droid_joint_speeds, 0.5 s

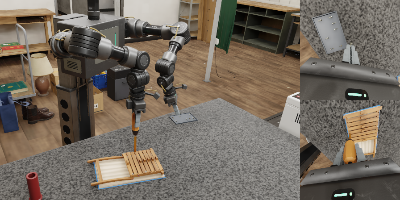R joints 112 35 -122 113 -66 10 -62, 485 -272 193, -1 -2 -100, 73 -68 1, 31. L joints 97 2 -127 102 -65 -20 31, 532 110 81, 36 15 -92, 37 -93 0, 2. Torso joints 736. Base. Camera 1020 -1185 829, -41 80 -44, 88 48 5

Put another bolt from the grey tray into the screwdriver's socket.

[-0.01, 0.00, 0.00, -0.01, 0.01, -0.01, -0.01, 1.00, -0.06, 0.26, 0.05, 0.32, 0.52, -0.57, -1.43, 0.97, 0.004, 0.000, 0.000, 0.000]
